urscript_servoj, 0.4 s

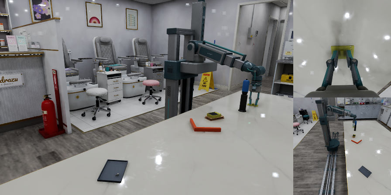R joints 7 74 54 55 0 -74 69, 594 -65 21, 0 0 -100, -97 -24 0, 24. Torso joints 671. Base. Camera 1039 -1548 425, -70 66 -27, 69 73 0
servoj([0.1209, 1.2995, 0.054, 0.055, -0.0013, -1.2996, 1.2066])
rq_move(191)
set_torso([0.671])
set_base([0.000, 0.000, 0.0000])

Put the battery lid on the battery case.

rq_move(255)
